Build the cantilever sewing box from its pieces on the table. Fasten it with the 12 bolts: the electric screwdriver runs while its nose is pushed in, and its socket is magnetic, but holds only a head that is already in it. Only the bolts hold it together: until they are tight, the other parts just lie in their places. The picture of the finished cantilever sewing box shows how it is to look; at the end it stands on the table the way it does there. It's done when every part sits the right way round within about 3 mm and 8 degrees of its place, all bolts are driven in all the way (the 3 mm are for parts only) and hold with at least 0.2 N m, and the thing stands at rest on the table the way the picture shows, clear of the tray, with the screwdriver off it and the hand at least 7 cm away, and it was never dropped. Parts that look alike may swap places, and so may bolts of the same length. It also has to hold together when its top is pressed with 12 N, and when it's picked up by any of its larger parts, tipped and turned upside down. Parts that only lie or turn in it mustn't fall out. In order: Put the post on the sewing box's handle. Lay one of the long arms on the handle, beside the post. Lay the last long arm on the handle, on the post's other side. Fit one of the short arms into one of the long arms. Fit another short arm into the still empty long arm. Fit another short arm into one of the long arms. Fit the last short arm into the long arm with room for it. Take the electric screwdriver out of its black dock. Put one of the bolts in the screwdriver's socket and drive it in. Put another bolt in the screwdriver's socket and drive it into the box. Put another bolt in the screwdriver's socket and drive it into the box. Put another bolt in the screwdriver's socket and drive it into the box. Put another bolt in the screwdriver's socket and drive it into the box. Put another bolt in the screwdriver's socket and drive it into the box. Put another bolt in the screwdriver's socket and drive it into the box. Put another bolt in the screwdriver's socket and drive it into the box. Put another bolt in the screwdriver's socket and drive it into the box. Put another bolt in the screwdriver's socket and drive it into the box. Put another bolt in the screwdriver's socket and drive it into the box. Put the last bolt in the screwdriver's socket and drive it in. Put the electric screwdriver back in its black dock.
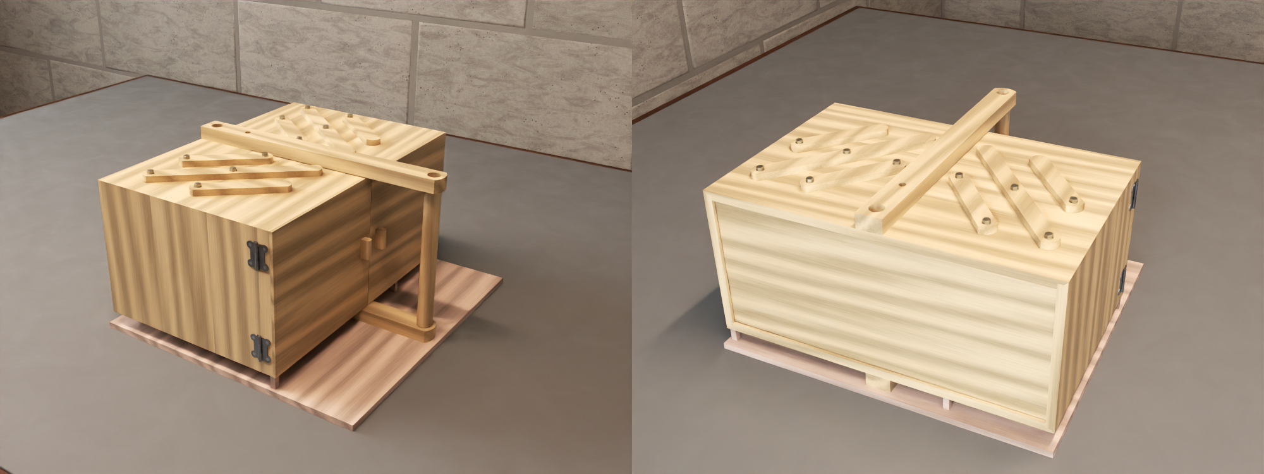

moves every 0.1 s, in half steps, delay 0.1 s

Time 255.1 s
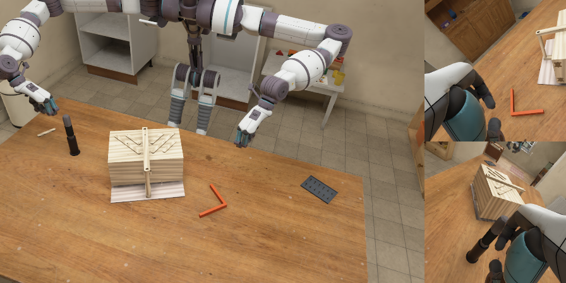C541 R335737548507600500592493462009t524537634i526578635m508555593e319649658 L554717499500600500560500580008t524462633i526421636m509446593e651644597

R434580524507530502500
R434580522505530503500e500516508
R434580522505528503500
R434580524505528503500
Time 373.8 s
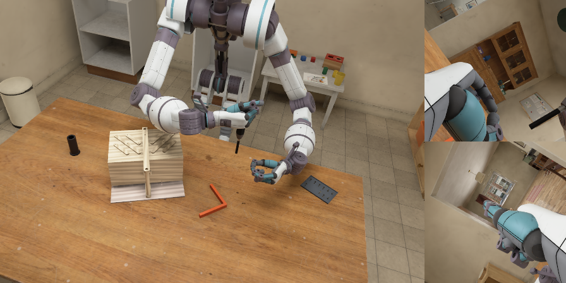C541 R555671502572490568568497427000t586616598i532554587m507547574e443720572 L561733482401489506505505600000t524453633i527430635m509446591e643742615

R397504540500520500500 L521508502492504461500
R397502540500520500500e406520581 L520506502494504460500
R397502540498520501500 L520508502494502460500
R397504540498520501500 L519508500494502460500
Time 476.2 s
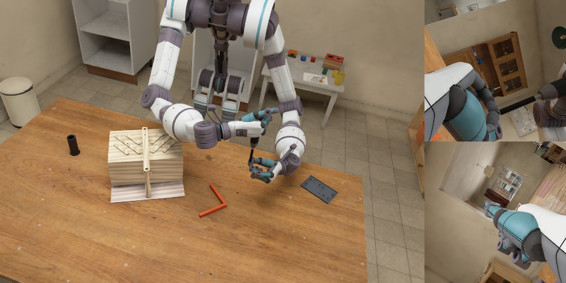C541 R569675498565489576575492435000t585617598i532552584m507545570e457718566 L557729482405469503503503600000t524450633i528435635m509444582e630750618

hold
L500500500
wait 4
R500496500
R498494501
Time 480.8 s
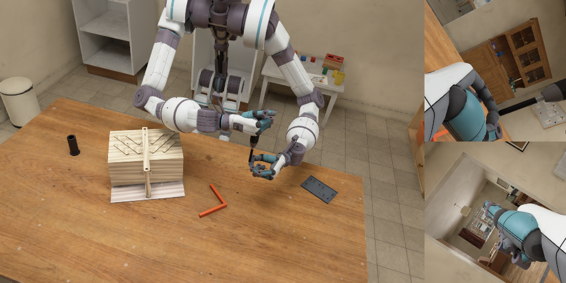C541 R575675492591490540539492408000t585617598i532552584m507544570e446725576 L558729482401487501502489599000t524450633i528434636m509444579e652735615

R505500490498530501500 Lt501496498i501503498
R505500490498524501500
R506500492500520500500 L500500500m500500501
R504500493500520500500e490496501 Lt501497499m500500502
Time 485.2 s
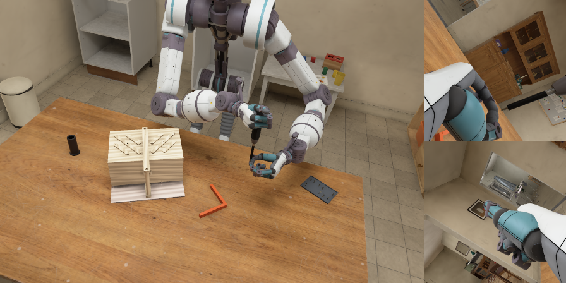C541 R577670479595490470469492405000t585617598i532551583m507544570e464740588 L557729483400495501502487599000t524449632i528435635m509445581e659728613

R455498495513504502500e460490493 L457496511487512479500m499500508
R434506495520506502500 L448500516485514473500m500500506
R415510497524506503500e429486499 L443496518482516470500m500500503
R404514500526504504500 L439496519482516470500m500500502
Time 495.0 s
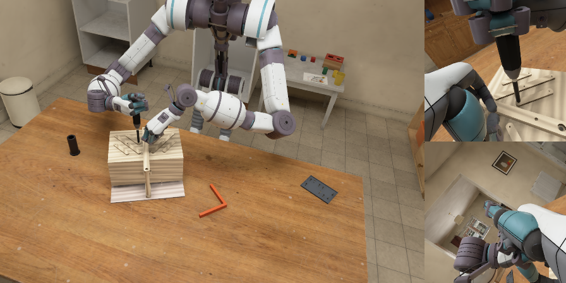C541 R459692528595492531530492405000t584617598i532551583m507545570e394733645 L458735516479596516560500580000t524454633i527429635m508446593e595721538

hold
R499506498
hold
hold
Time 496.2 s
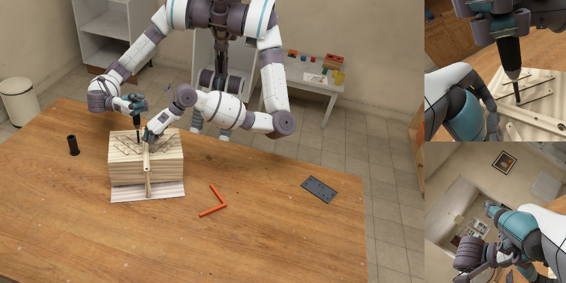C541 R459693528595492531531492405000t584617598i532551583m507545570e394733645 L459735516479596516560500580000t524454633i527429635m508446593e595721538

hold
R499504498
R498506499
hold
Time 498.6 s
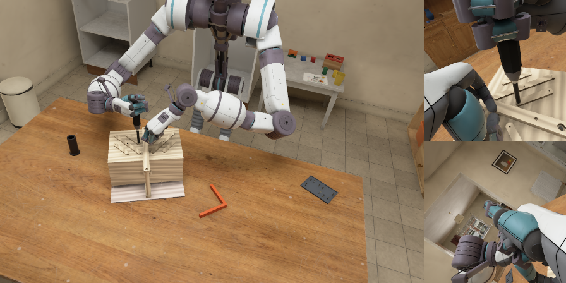C541 R459694528595492532531492405000t584617598i532551583m507544570e395733645 L459735516479597516560500580000t524454633i527429635m508446593e595721538

L502500499
L512498498500504500500
L527496498500510500500
L549490495498514499500
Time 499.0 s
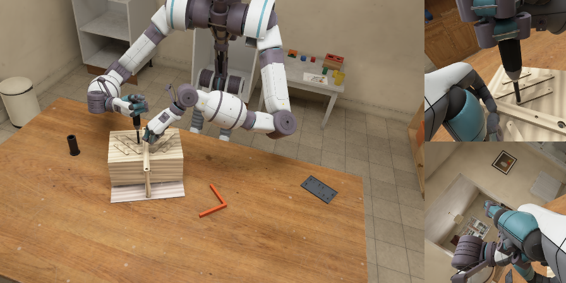C541 R459694528595492531531492405000t584617598i532551583m507544570e395733645 L460734516479597516562500579000t524454633i527429635m508446593e596720538

L567486494498520501500e577468499
L586482493498524501500
L598482491498526501500
L600484490498524501500
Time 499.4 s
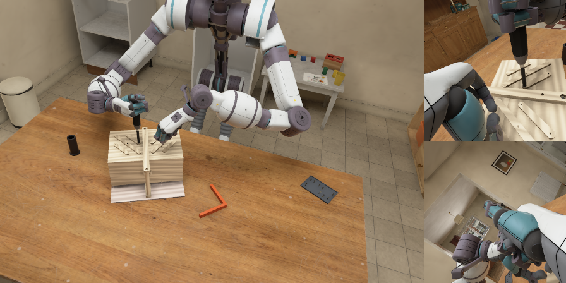C541 R459694528595492531530492405000t584617598i532551583m507544570e395733645 L475731515482597516572502569000t524454633i527429635m508446593e611715538

L599484488498524501500
L601484488500522500500
L603482489500522500500
L606484491499520498500
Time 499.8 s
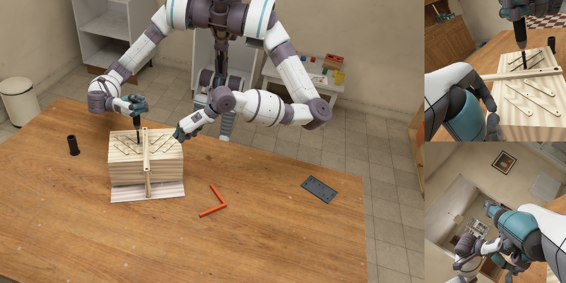C541 R459694528595492531530492405000t584617598i532551583m507544570e395733645 L496728513484597517583503556000t524454633i527429635m508446593e632706543

L606484491499520498500
L606488491500520500500e592436541
L606490491500518500500
L608494490500518500500
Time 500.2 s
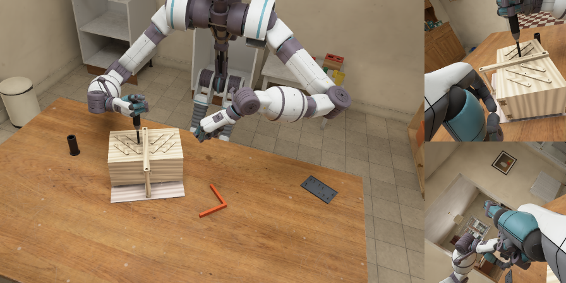C541 R459694528595492531530492405000t584617598i532551583m507544570e395733645 L518725512487598517590504544000t524454633i527429635m508446593e652694551

L608496490500518500500
R498506499 L605500489500518500500
L605502489499518498500
L603502489499518498500
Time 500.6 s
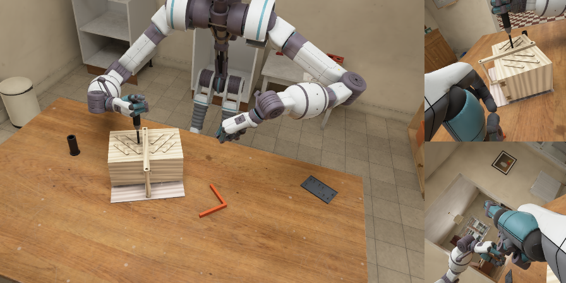C541 R459694528595492531530492405000t584617598i532551583m507544570e395733645 L540724510489598517594505532000t524454633i527429635m508446593e667681561

L603502489500518500500
L603504489500518500500
L606504491499518498500
L608502490499516498500
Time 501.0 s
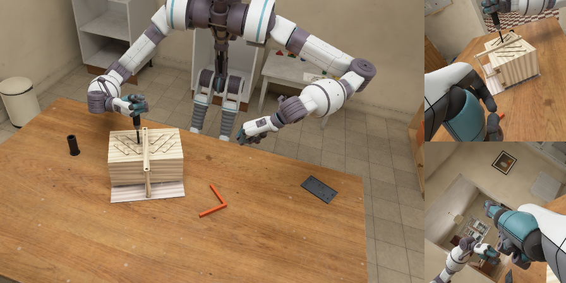C541 R459694528595492531530492405000t584617598i532551583m507544570e395733645 L561725508491598517598505520000t524454633i527429635m508446593e678670571

L605500489499516498500
L604500491499518498500
L602504492500518500500
L601510490500518500500
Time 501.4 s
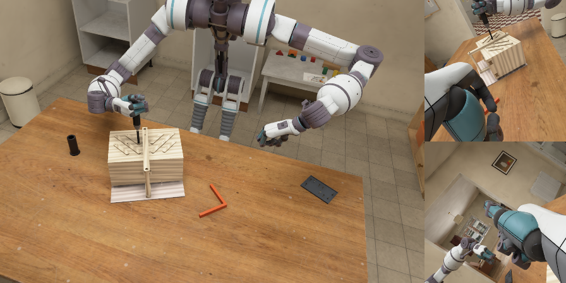C541 R459694528595492531530492405000t584617598i532551583m507544570e395733645 L583724507493598516600505508000t524454633i527429635m508446593e684658579

R499506498 L601518488499518498500
L600524490499518498500
L598530493499518498500
L596538493499518498500
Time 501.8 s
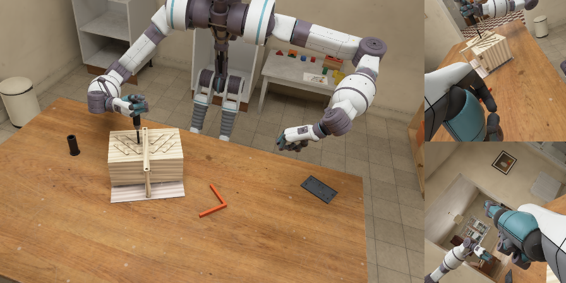C541 R459694528595492531530492405000t584617598i532551583m507544570e395733645 L604728505495599516600506495000t524454633i527429635m508446593e686650584

L594542492499520498500
L591548491497520497500
L587556492497518497500
L582564494499518498500
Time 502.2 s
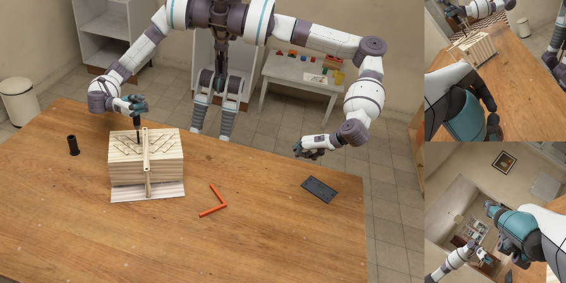C541 R459694528595493531530492405000t584617598i532551583m507544570e395733645 L623737503497599514598505482000t524454633i527429635m508446593e687649584

L577570493499518498500
L573576492499516496500
L571580493499516496500e488544483
L563584495499518498500
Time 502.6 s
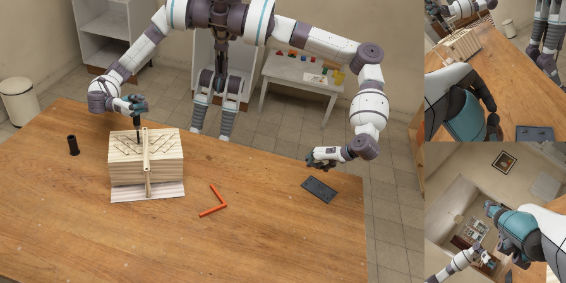C541 R459694528595493531530492405000t584617598i532551583m507544570e395733645 L639751502499599513595505471000t524454633i527429635m508446593e685656583

L557586495498518499500
L551586495497516497500
L545582497499514496500
L533572498499512496500
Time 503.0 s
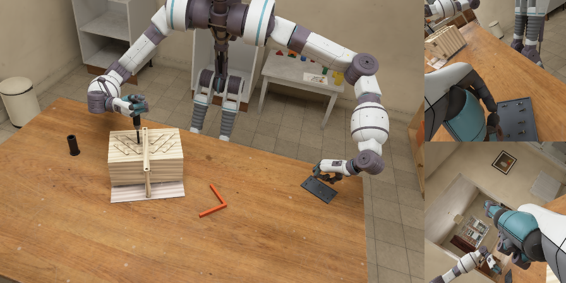C541 R459694528595493531531492405000t584617598i532551583m507544570e395733645 L651768501500599512591505460000t524454633i527429635m508446593e682667579

L524556497499510496500
R498504499 L514538498
L506520498
hold
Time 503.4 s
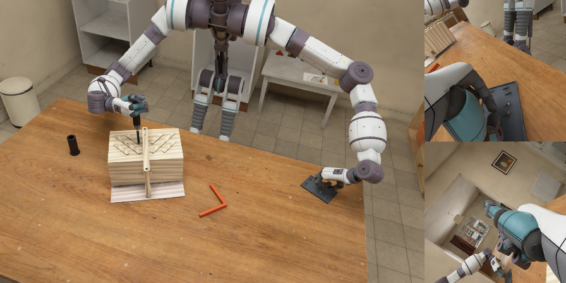C541 R459694528595493531531492405000t584617598i532551583m507544570e394733645 L656778501501599511589504455000t524454633i527429635m508446593e679676576

hold
hold
L499502498
hold
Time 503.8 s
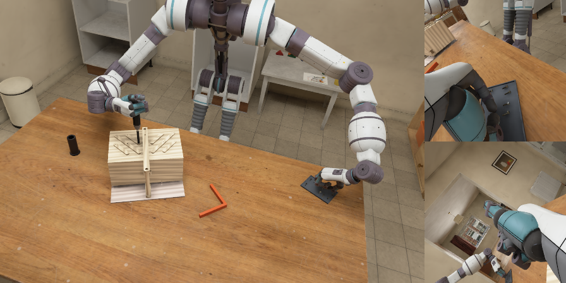C541 R459694528595492531531492405000t584617598i532551583m507544570e395733645 L656778501502599511589503455000t524454633i527429635m508446593e678676576

hold
L500500500
hold
hold
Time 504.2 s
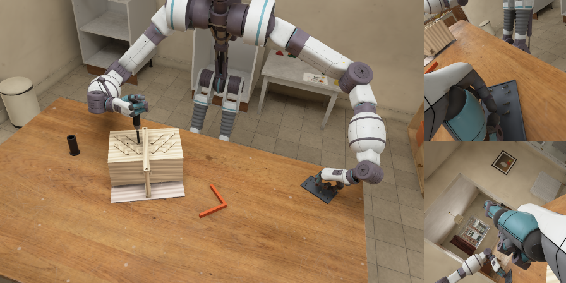C541 R459694528595492531531492405000t584617598i532551583m507544570e395733645 L656778501502599511589503455000t524454633i527429635m508446593e678676576

hold
hold
hold
hold
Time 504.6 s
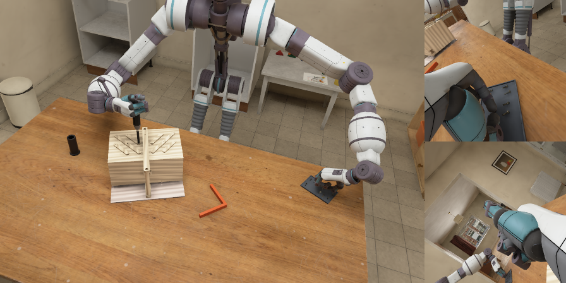C541 R459694528595492531531492405000t584617598i532551583m507544570e395733645 L656778501502599511589503455000t524454633i527429635m508446593e678676576

hold
hold
L499504502500496500500
L498508507500492500500
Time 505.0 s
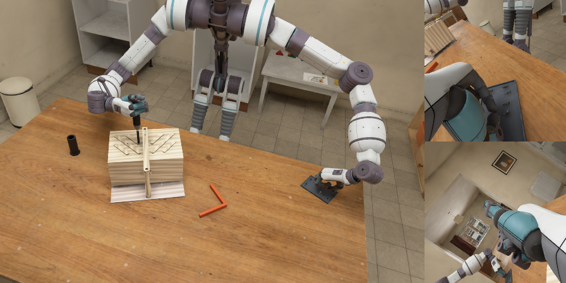C541 R459694528595492531531492405000t584617598i532551583m507544570e395733645 L656778501502599511589503455000t524454633i527429635m508446593e678676576

L498514513500486500500
L499516517500484500500
L501520516500484500500
L500522513501486502500
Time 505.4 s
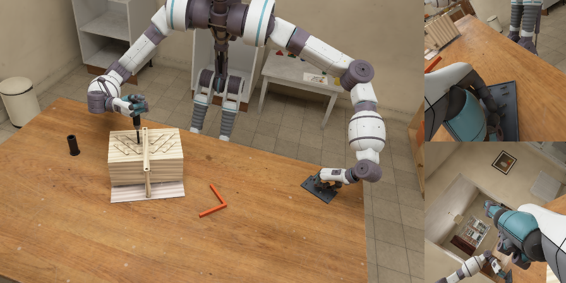C541 R459694528595492531531492405000t584617598i532551583m507544570e395733645 L656781504501599511593503464000t524454633i527429635m508446593e680675578

L499520509501490502500
L499514502
L500508500
L500506500
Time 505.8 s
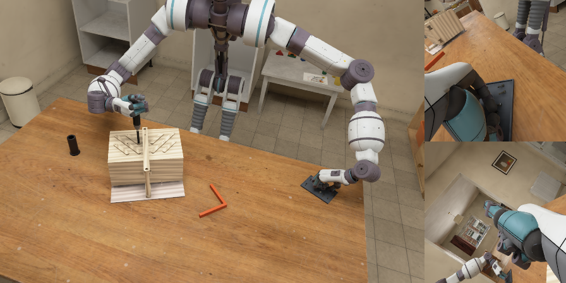C541 R459694528595492531531492405000t584617598i532551583m507544570e395733645 L655785505500599512595504469000t524454633i527429635m508446593e681675580

L502504499
hold
Lt500501501
hold
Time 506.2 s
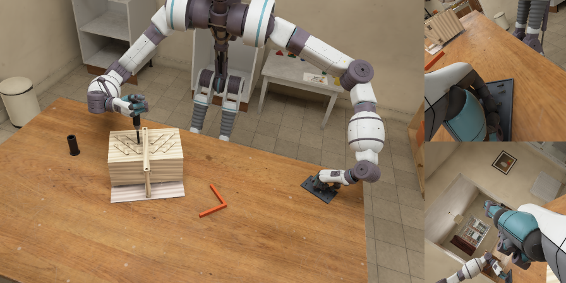C541 R459694528595492531531492405000t584617598i532551583m507544570e395733645 L656785505500599511595504469000t524453632i527429635m508446593e680675580

hold
Li500501501
L500504500
L500506500t500499501i500502500
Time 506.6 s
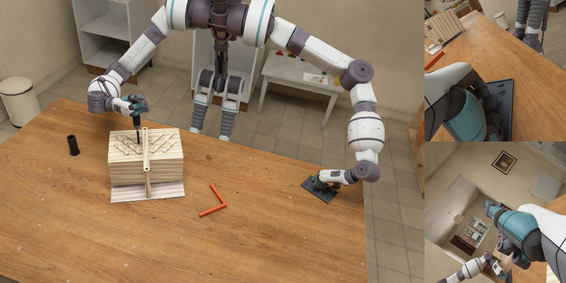C541 R459694528595492531531492405000t584617598i532551583m507544570e395733645 L655785505500599511595504469000t524453633i527430635m508446593e680675580

Lt500496501i501505500
hold
Lt500497500
Lt500500499i500501499
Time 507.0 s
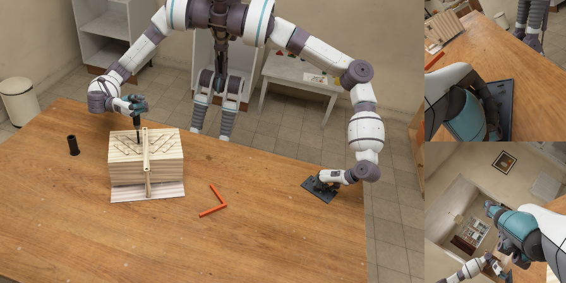C541 R459694528595492531531492405000t584617598i532551583m507544570e395734645 L656785505500599511595504469000t524450633i528433635m508446593e680675580

Lt500498498i500503498m500500497
L500504500t500498499m500501496
L500500500i500502499
L499496498m500500496
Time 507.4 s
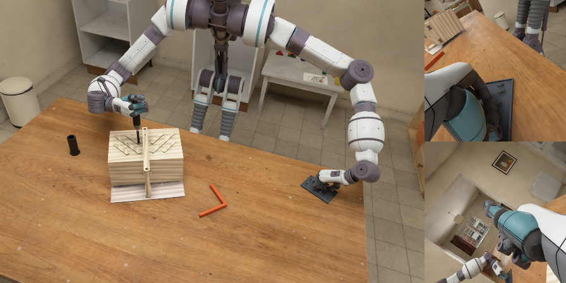C541 R459694528595492531531492405000t584617598i532551583m507544570e395734645 L655785505500599511595504469000t524450632i528434635m508446590e680675580

L499490498m500500496
L499484498m500500496
L500478500m500500496
L498480501m500499497
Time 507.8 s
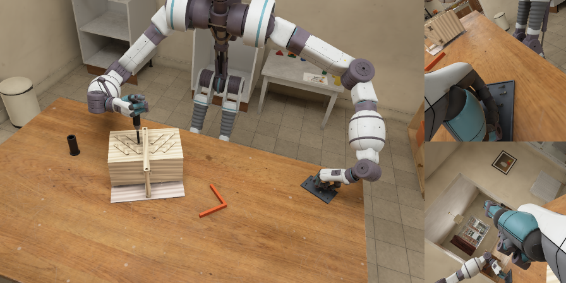C541 R459694528595492531531492405000t584617598i532551583m507544570e395733645 L656783505500599511595504469000t524450632i528434635m509446585e681674580

hold
hold
hold
hold
hold
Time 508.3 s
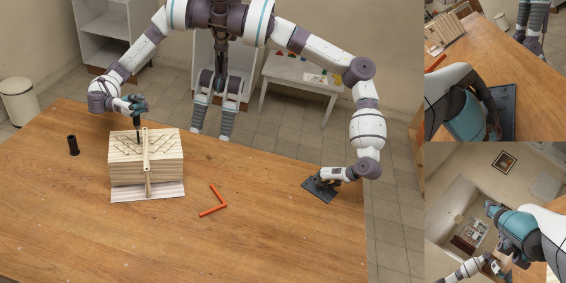C541 R459694528595492531531492405000t584617598i532551583m507544570e395733645 L655781505500599511595504469000t524450632i528434635m509445583e682672580

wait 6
L499498498
L493496496502498501500
R499504498 L486492494508494506500
R499500498 L472488490514488510500
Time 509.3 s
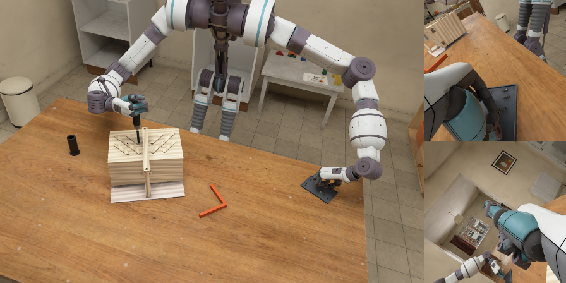C541 R459694528595492531531492405000t584617598i532551583m507544570e395733645 L654780505499599513595505470000t524450632i528434635m509445583e682672580

R501492498 L462482486519486513500
R507484496 L453476483524482516500e478530475
R515476493501498498500 L449474482526480517500
R533466490499494498500 L446474481527478519500
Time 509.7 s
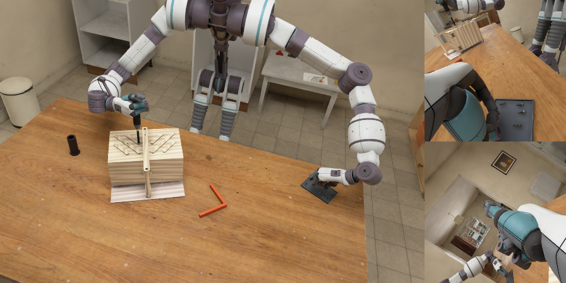C541 R460692527595491531530492405000t584617598i531551583m507544570e395733645 L646775502487596526597518482000t524450632i528434635m509445583e679677577

R552472486500492500500 L445480485529480520500
R573476480500490500500 L447478485529480520500
R588478473500488500500e522500437 L447476483527478519500
R598480470500488500500 L449474484527478519500
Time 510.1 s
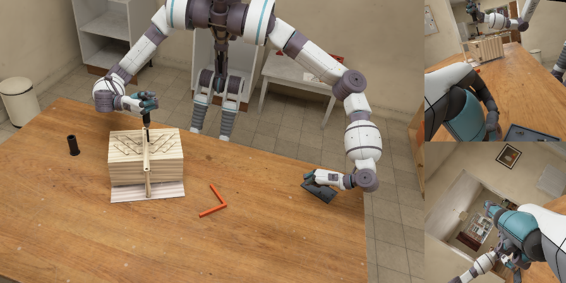C541 R472686524592490537537492407000t584617598i531551583m507544570e397733637 L634769499469586541594533502000t524450632i528434635m509445583e673685573

R598480472499488502500 L450474486527478521500t501498499
R599484474499488502500 L448478487529478520500
R599484476499488502500 L445478485529478520500
R601482473501488502500 L443476484527478519500
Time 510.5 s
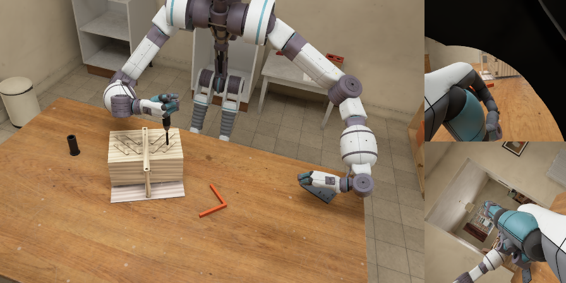C541 R492683519588490546546492411000t584617598i531550583m507544570e405734622 L622763496451572550587543524000t524450632i528434635m509445583e670690571

R600482471501488502500e544494424 L445474483527478519500e488534510
R599482469499488502500 L445474483527478521500e485548519
R598484470499488502500 L446480487527478521500e484556528
R598482470499488502500 L445478485527478521500e483558532
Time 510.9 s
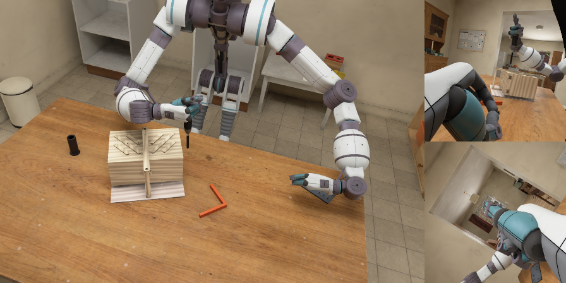C541 R512679513583490555554492416000t584617598i531550583m507544570e415733606 L610757493435553554576547545000t524450632i528434635m509445583e667697572

R598482470499488502500 L444480488527478519500e482560537
R600482471498488501500 L443478490527478519500e482562545
R598480472498488501500 L443474492527476521500e482562551
R599484474499488502500 L443476492527476521500i500503499m500500499e477564553
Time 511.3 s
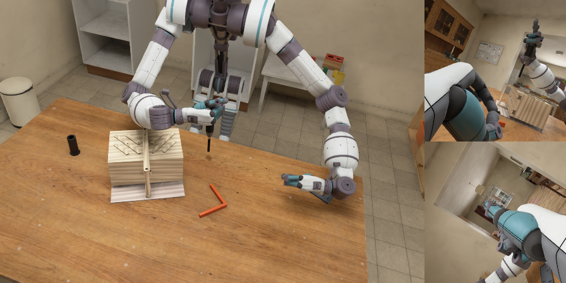C541 R532675508577489563563492422000t584617598i531550583m507544570e428731590 L598751490421533552562545564000t524450632i528434635m509445583e663709579

R596484473499488502500 L443476490527476521500t500497499m500499498e471568555
R598482472499488502500 L443476490527478521500m500499497e463572557
R598484472499488502500 L443478492527478521500e456574562
R593482476498490501500 L443476490527476519500m500500498e450574563
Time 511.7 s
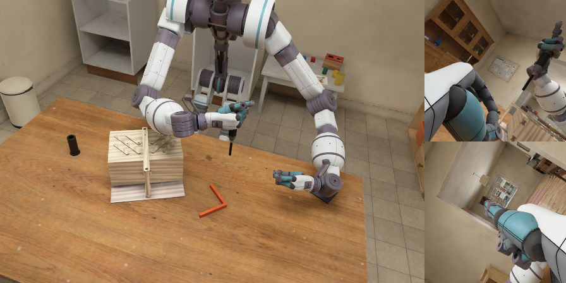C541 R552672502570490570570493429000t584617598i531550583m507544570e443725577 L586746488411512544545538581000t524450633i528435635m509444580e657722590

R581490479498490501500e562466456 L443476490527476519500t501496498e442574564
R560500484499494502500e535468464 L439478493527476519500e434574564
R540500488499496502500e510468472 L439474493527476521500e428572564
R519506494 L440476495527476519500e433560562
